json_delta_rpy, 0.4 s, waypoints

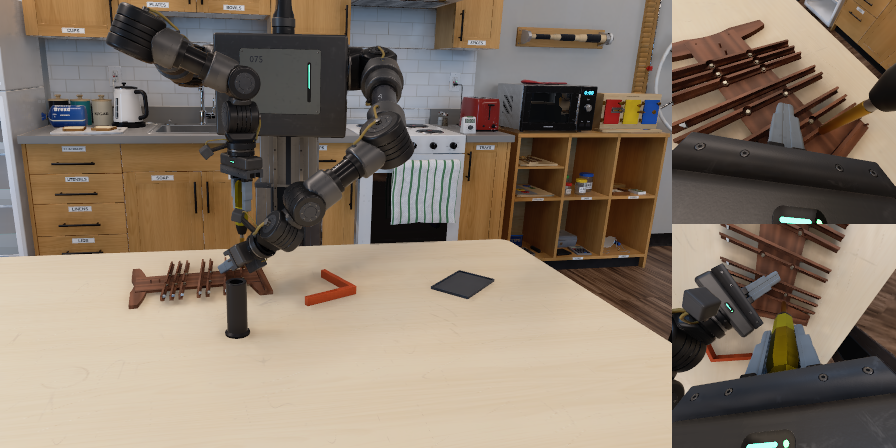R 370 -64 179, -1 -1 -100, -71 -70 1, 29. L 419 -101 36, -41 -71 -57, -87 50 -1, 0. Base. Camera 1677 187 503, -96 -2 -27, -3 100 2

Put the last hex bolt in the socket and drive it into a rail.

{"right": {"position": {"x": 0.3, "y": 0.4, "z": -3.4}, "rotation": {"roll": 0.6, "pitch": 0.1, "yaw": 0.0}, "grip": 0.00}, "left": {"position": {"x": 0.1, "y": 0.0, "z": -6.1}, "rotation": {"roll": 0.4, "pitch": 0.0, "yaw": 0.1}}, "base": {"forward": -0.2, "left": 0.1, "turn_left": 0.0}}
